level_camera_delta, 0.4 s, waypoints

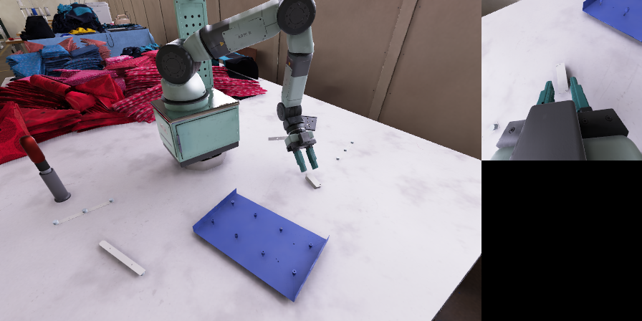R 224 506 665, 25 64 -73, -95 1 -32, 34. Camera 553, -2 58 82, 100 3 0

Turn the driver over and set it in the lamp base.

R501521499500500500500
